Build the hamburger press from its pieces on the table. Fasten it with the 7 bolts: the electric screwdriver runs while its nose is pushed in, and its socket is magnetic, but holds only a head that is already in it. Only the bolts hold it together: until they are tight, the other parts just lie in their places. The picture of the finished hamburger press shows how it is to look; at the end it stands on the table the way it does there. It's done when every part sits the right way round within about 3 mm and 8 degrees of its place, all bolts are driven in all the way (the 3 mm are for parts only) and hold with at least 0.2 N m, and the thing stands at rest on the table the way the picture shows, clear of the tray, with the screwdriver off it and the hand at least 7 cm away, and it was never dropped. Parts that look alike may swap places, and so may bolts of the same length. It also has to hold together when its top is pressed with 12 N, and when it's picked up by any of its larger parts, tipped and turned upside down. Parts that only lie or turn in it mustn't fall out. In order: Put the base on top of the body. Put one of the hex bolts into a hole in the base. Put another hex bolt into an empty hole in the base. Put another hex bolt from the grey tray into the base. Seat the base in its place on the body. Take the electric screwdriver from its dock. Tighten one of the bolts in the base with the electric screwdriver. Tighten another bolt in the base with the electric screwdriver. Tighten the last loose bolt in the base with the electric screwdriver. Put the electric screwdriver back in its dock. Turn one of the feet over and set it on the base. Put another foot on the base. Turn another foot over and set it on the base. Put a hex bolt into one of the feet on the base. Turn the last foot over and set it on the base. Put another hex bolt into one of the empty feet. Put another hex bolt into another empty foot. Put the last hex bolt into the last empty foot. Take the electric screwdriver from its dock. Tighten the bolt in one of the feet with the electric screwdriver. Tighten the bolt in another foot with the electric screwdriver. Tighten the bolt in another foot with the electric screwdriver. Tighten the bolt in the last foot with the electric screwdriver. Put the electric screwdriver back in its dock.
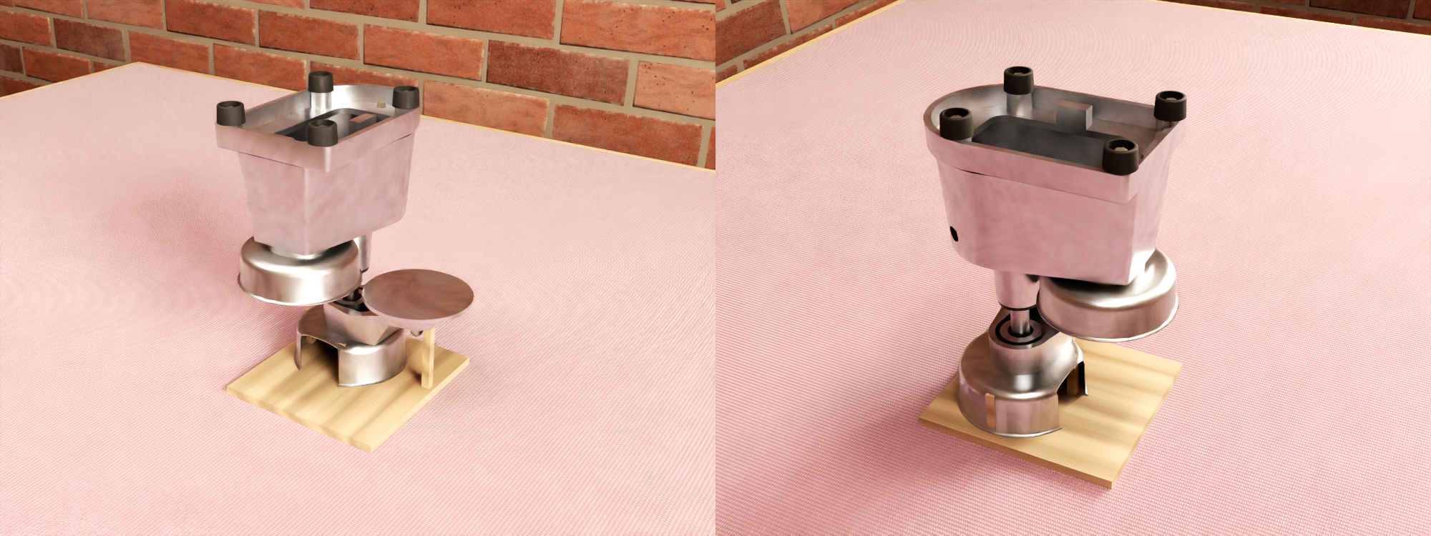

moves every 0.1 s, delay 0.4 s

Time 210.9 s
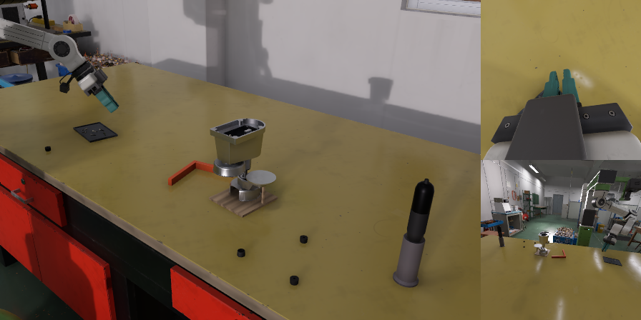C525 R402623594561579502508497400011e292542582

R481512503501505492500e492547440
R484512503501505492500e501543448
R487513502501504493500
R492510500501502496500
hold
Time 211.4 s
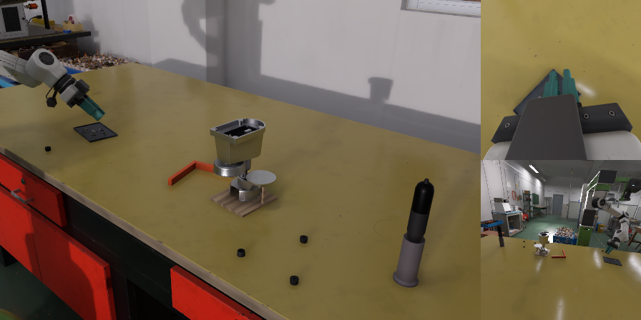C525 R390630597572569499500498400011e284555558

hold
hold
hold
hold
hold
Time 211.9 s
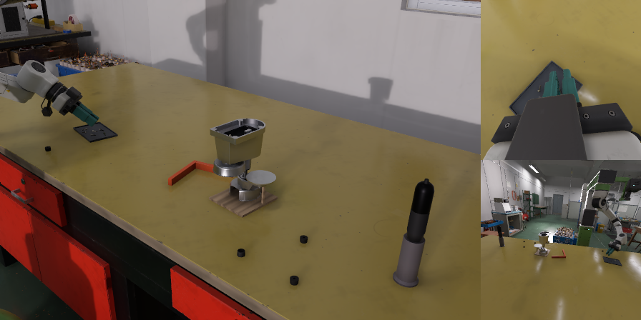C525 R387634598576564497496499400011e286564548

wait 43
R499500501
R496505509500501500500
R493510519
R491513524500501500500
R490513523500501500500
R493514517
R497515509500501500500
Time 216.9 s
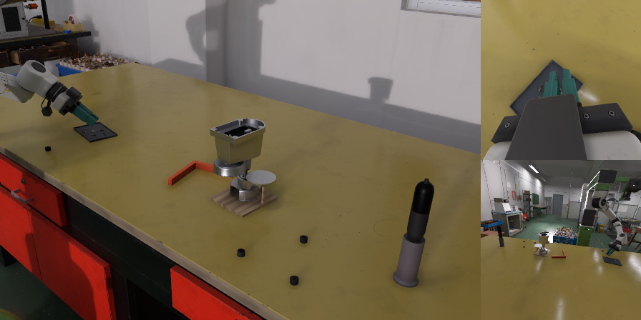C525 R386635600576564496495499400011e287566550

R499510503
R500504500
hold
hold
hold
